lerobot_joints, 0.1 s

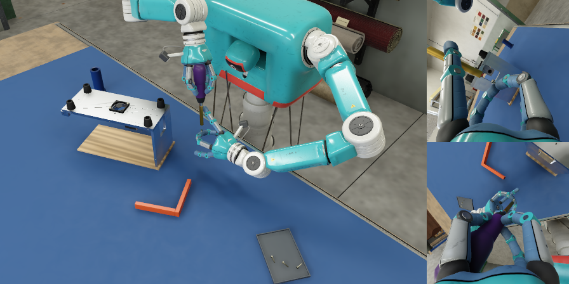R joints 105 21 -59 87 -91 83 76, 424 114 278, 20 36 -91, -94 -20 -28, 23, tips 0 -22 121, 16 0 118, 0 15 118, -20 0 120. L joints 58 67 -80 106 18 38 124, 429 117 127, 8 -100 0, -97 -8 -23, 0, tips 0 5 111, 83 0 119, 0 -6 111, -75 0 122. Torso joints 348. Base. Camera 1054 800 910, -53 -53 -66, -71 70 1
{"right_j1.pos": 104.9, "right_j2.pos": 20.6, "right_j3.pos": -59.0, "right_j4.pos": 87.4, "right_j5.pos": -90.8, "right_j6.pos": 83.3, "right_j7.pos": 75.8, "right_grip.pos": 19, "right_thumb_x.pos": 0.0, "right_thumb_y.pos": -21.8, "right_thumb_z.pos": 120.5, "right_index_x.pos": 16.2, "right_index_y.pos": 0.0, "right_index_z.pos": 117.7, "right_middle_x.pos": 0.0, "right_middle_y.pos": 15.1, "right_middle_z.pos": 118.4, "right_ring_x.pos": -20.3, "right_ring_y.pos": 0.0, "right_ring_z.pos": 120.2, "left_j1.pos": 57.6, "left_j2.pos": 67.2, "left_j3.pos": -79.7, "left_j4.pos": 106.4, "left_j5.pos": 18.5, "left_j6.pos": 38.4, "left_j7.pos": 124.4, "left_grip.pos": 0, "left_thumb_x.pos": 0.0, "left_thumb_y.pos": 4.6, "left_thumb_z.pos": 110.6, "left_index_x.pos": 83.0, "left_index_y.pos": 0.0, "left_index_z.pos": 118.8, "left_middle_x.pos": 0.0, "left_middle_y.pos": -5.7, "left_middle_z.pos": 110.7, "left_ring_x.pos": -75.1, "left_ring_y.pos": 0.0, "left_ring_z.pos": 121.5, "t1.pos": 348.4, "forward.pos": 0.0, "left.pos": 0.0, "turn_left.pos": 0.0}

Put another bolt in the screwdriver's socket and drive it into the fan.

{"right_j1.pos": 103.9, "right_j2.pos": 20.6, "right_j3.pos": -59.6, "right_j4.pos": 88.2, "right_j5.pos": -91.7, "right_j6.pos": 82.4, "right_j7.pos": 76.1, "right_grip.pos": 7, "right_thumb_x.pos": 0.0, "right_thumb_y.pos": 3.8, "right_thumb_z.pos": 102.7, "right_index_x.pos": -5.8, "right_index_y.pos": -11.0, "right_index_z.pos": 102.8, "right_middle_x.pos": -1.0, "right_middle_y.pos": 2.1, "right_middle_z.pos": 111.4, "right_ring_x.pos": 9.7, "right_ring_y.pos": -10.0, "right_ring_z.pos": 98.2, "left_j1.pos": 57.5, "left_j2.pos": 67.2, "left_j3.pos": -79.7, "left_j4.pos": 106.4, "left_j5.pos": 18.5, "left_j6.pos": 38.4, "left_j7.pos": 124.4, "left_grip.pos": 0, "left_thumb_x.pos": 0.0, "left_thumb_y.pos": -0.4, "left_thumb_z.pos": 106.5, "left_index_x.pos": 84.3, "left_index_y.pos": 0.0, "left_index_z.pos": 118.1, "left_middle_x.pos": 0.0, "left_middle_y.pos": 2.8, "left_middle_z.pos": 104.1, "left_ring_x.pos": -75.2, "left_ring_y.pos": 0.0, "left_ring_z.pos": 121.5, "t1.pos": 348.5, "forward.pos": 0.0, "left.pos": 0.0, "turn_left.pos": 0.0}
